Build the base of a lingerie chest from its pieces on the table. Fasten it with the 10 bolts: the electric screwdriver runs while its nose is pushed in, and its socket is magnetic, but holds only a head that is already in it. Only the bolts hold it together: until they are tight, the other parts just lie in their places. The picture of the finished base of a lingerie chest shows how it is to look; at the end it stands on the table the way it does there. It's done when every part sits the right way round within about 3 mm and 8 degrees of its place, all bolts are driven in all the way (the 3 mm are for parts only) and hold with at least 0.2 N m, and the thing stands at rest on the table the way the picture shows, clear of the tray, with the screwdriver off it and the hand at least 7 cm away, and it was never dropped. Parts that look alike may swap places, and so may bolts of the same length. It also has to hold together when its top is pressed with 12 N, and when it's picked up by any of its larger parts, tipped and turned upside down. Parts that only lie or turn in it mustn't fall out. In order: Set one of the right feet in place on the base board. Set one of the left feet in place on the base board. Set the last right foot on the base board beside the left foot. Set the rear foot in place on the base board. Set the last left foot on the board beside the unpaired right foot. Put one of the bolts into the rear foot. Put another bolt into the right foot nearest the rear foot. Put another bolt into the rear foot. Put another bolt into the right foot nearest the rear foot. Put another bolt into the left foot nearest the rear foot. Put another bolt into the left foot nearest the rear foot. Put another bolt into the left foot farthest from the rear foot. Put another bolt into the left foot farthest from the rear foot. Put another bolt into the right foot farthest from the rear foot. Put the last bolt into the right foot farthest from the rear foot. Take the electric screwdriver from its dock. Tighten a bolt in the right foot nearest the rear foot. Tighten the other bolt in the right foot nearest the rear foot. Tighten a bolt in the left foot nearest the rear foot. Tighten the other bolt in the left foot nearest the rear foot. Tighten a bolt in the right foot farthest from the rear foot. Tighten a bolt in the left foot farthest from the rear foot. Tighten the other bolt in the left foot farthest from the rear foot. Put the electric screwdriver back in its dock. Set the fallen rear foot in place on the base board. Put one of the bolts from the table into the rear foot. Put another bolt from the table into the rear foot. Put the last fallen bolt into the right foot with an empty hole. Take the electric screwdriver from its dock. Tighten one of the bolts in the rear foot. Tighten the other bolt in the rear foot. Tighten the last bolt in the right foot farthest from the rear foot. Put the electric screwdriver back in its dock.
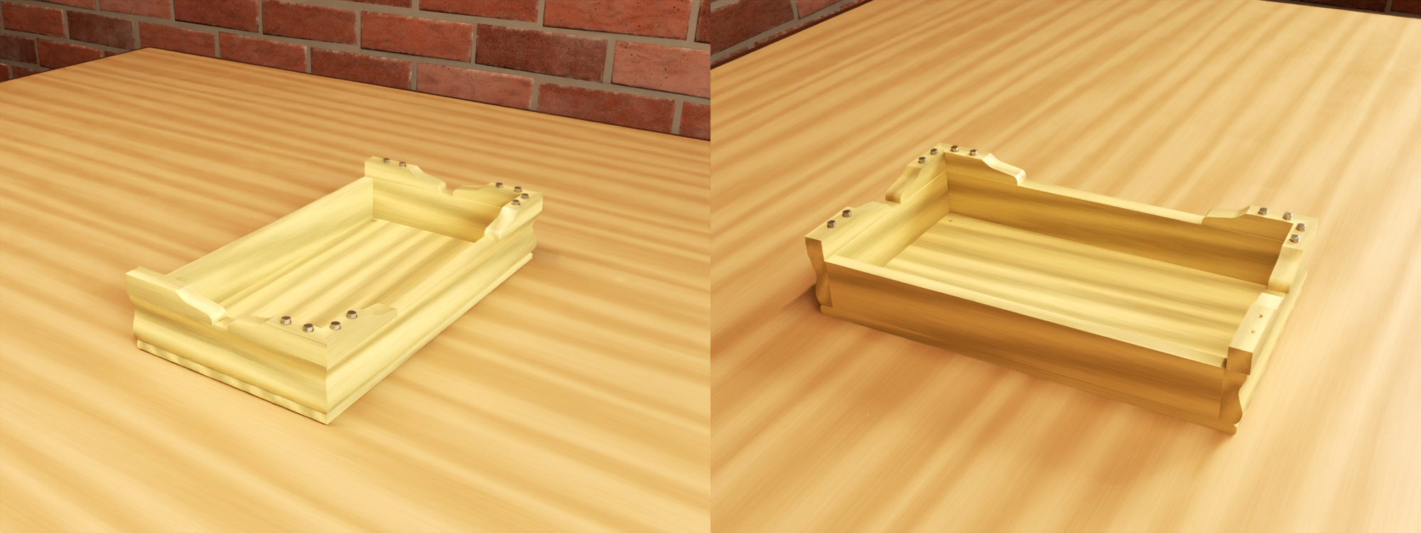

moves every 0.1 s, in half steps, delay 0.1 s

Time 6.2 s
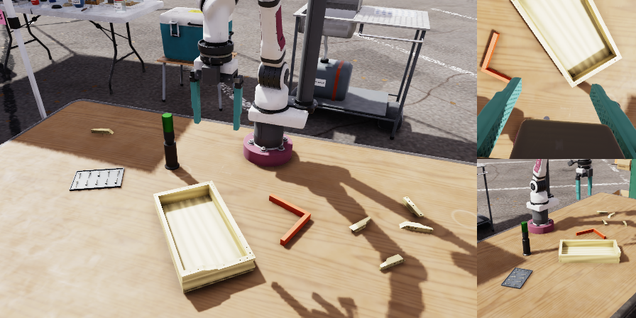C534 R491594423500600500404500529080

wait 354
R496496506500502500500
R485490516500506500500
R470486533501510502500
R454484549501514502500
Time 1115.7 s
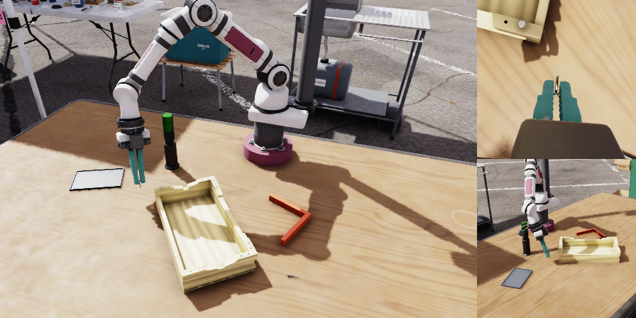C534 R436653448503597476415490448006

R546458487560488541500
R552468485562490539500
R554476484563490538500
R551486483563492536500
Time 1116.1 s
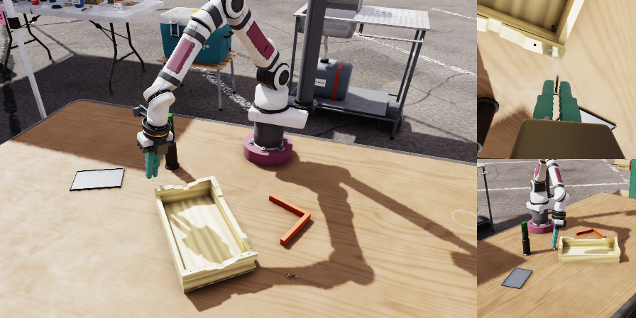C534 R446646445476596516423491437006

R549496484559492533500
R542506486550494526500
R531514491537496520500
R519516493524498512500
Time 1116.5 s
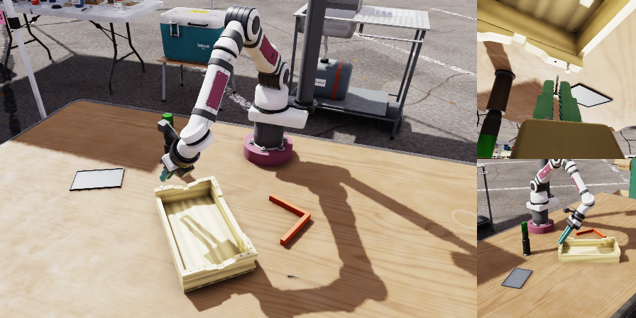C534 R456646442456576548427501432006

R507514497512500504500
R502508499
hold
hold
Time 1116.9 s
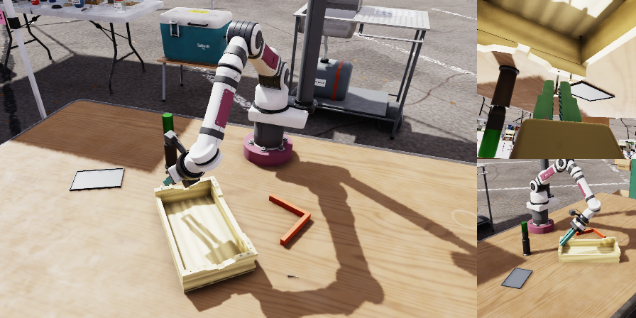C534 R457648442454570554427504432006

hold
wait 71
R498504501501500502500
R497506499
R497506499
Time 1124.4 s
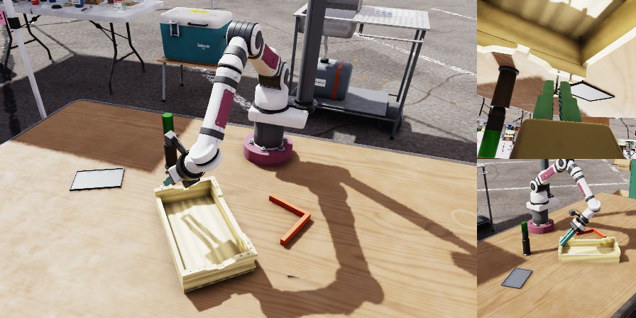C534 R457648442453570554427504432006

R500506500
hold
R500504500
hold
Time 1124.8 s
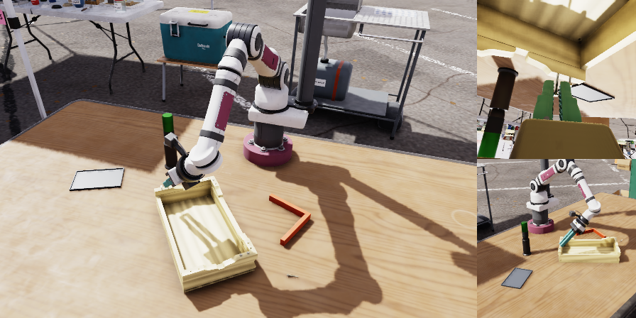C534 R457649442453570554427504432006

hold
hold
R502500499
hold
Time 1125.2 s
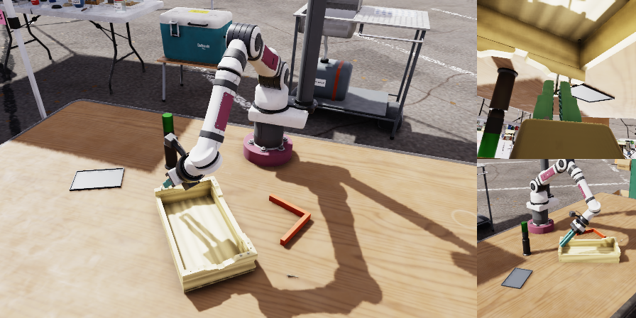C534 R457650442453570554427504432006

R501502502
hold
R500504500
hold
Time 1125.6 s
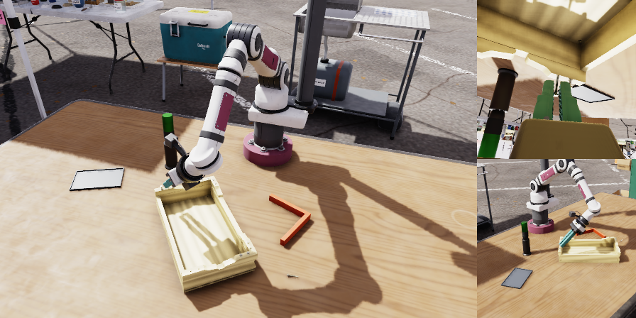C534 R457650442453570554427504432006

hold
hold
hold
hold
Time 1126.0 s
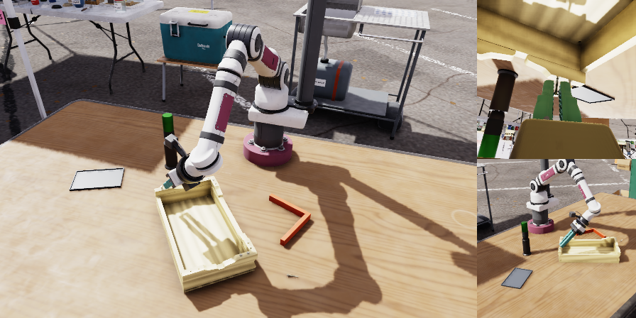C534 R457650442453570554427504432006

hold
R500502500
R500504500
R498504501
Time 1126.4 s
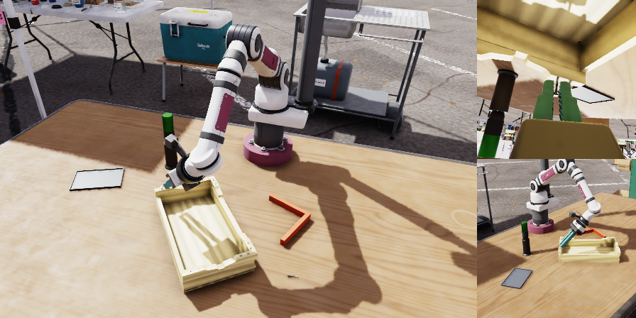C534 R457651442453570554427504432006

R498504501500500500505
hold
hold
hold
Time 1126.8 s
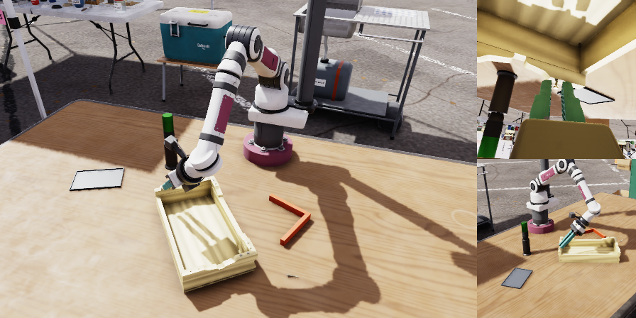C534 R457651442453570554427504432011

hold
hold
hold
hold
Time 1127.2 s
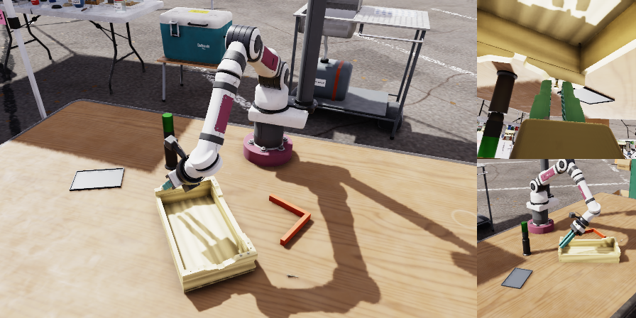C534 R457651442453570554427504432011

hold
hold
hold
hold
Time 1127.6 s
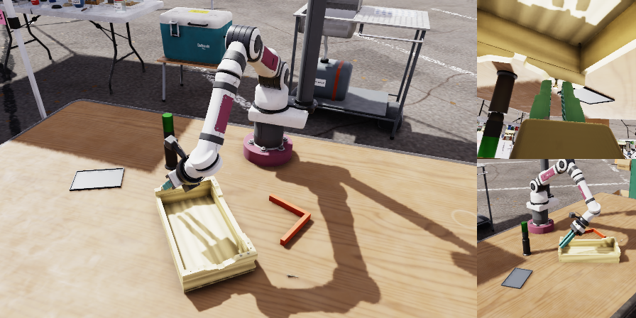C534 R457651442453570554427504432011

hold
hold
hold
hold
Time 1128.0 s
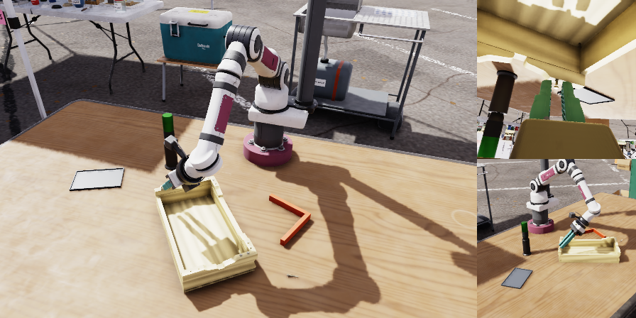C534 R457651442453570554427504432011

hold
hold
hold
hold
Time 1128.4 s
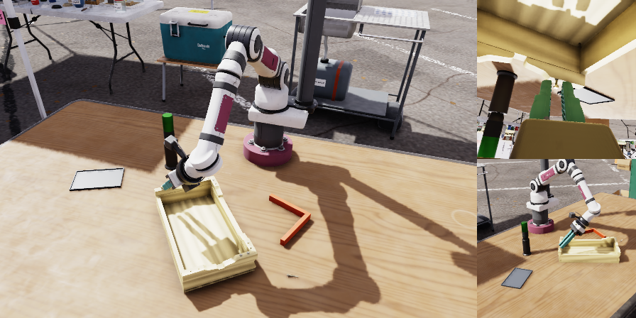C534 R457651442453570554427504432011

hold
hold
hold
hold
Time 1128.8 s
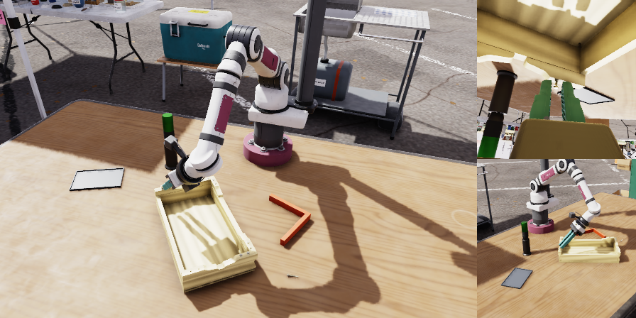C534 R457651442453570554427504432011

hold
hold
hold
hold
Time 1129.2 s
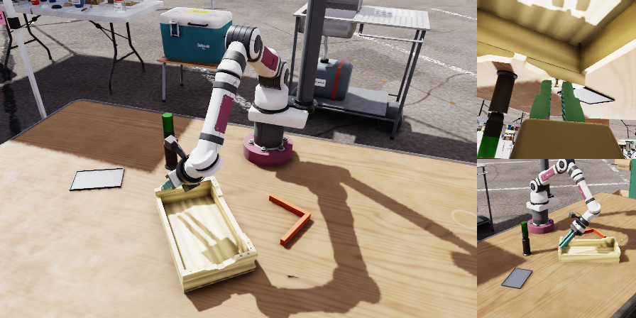C534 R457651442453570554427504432011

hold
hold
hold
hold
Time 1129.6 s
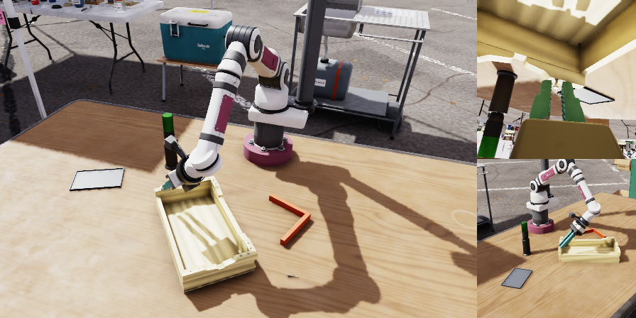C534 R457651442453570554427504432011

hold
hold
hold
hold
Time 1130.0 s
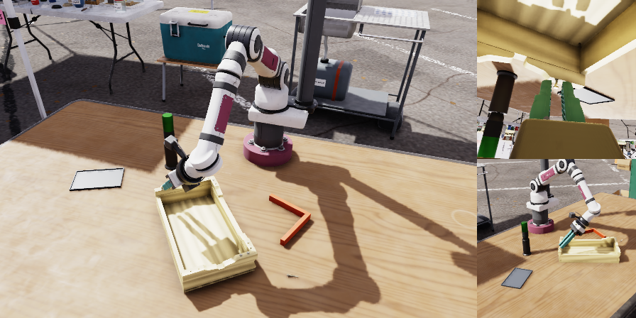C534 R457651442453570554427504432011

hold
hold
hold
hold
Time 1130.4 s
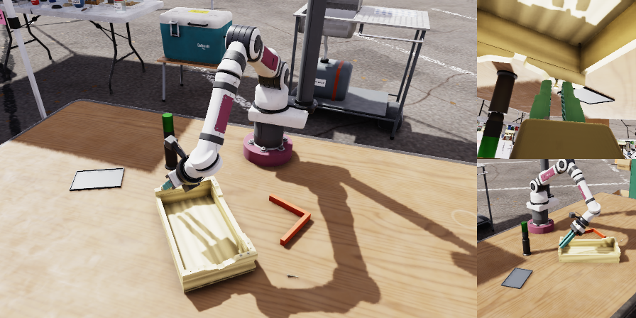C534 R457651442453570554427504432011

hold
hold
hold
hold
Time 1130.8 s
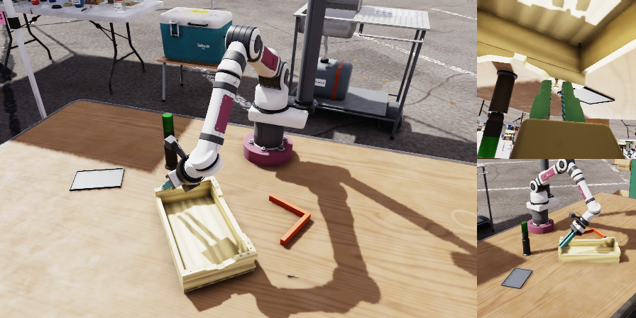C534 R457651442453570554427504432011

hold
hold
hold
hold
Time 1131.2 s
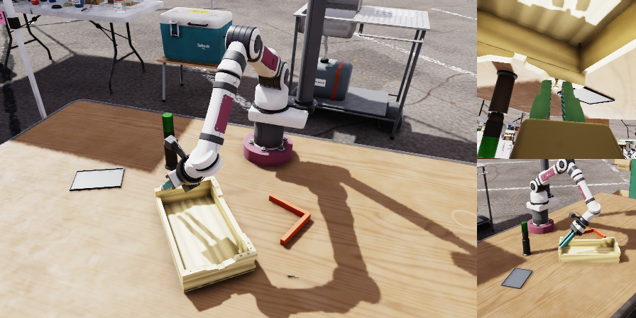C534 R457651442453570554427504432011

hold
hold
hold
hold
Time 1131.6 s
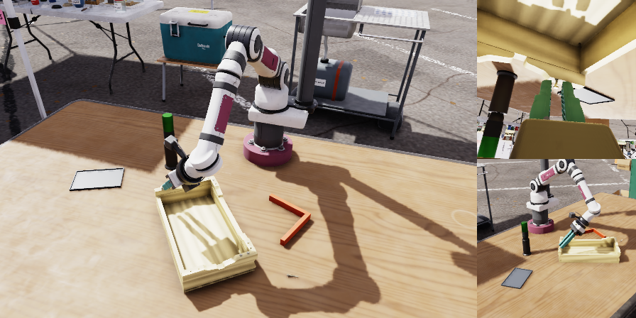C534 R457651442453570554427504432011

hold
hold
hold
hold
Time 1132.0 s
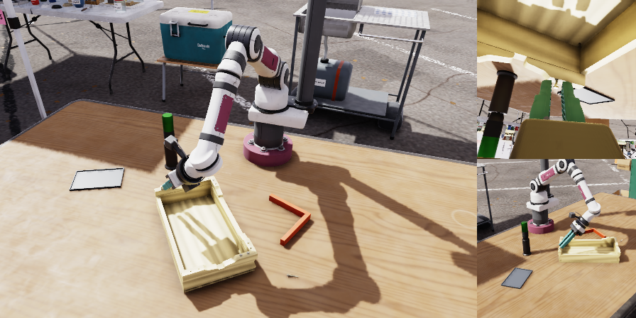C534 R457651442453570554427504432011

hold
hold
hold
hold
